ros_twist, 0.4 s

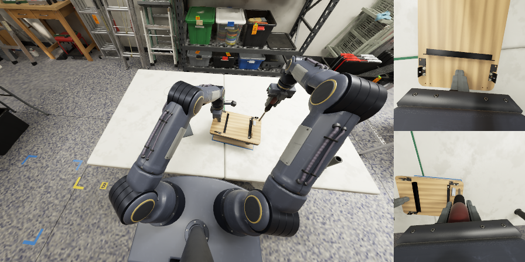R 581 -350 263, 1 1 -100, -1 -100 -1, 35. L 560 -91 113, -4 -20 -98, -98 18 0, 0. Base. Camera 43 5 799, 52 5 -85, 10 -100 0

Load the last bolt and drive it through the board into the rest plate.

right_twist: {linear: {x: -0.001, y: -0.001, z: -0.020}, angular: {x: 0.00, y: 0.00, z: 0.00}}
right_gripper: {position: 0.000}
left_twist: {linear: {x: 0.000, y: 0.000, z: 0.000}, angular: {x: 0.00, y: 0.00, z: 0.00}}
left_gripper: {position: 0.000}
cmd_vel: {linear: {x: 0.000, y: 0.000}, angular: {z: 0.000}}
